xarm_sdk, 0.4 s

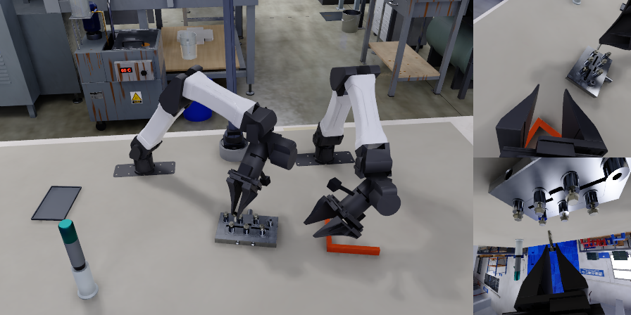R 395 -23 92, 60 -46 -65, 52 85 -12, 14. L 467 160 91, 21 -74 -64, -96 -27 -1, 45. Camera 1211 -80 847, -81 6 -58, 8 100 -1
right.set_servo_cartesian([395.0, -23.0, 92.4, -169.2, 48.6, 156.8])
right.set_gripper_position(154)
left.set_servo_cartesian([466.7, 160.3, 90.6, -179.1, -50.1, -75.3])
left.set_gripper_position(516)

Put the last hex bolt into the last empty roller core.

right.set_servo_cartesian([368.6, 53.5, 90.0, -175.1, 56.1, 160.3])
right.set_gripper_position(118)
left.set_servo_cartesian([466.6, 160.3, 90.4, -179.1, -50.1, -75.3])
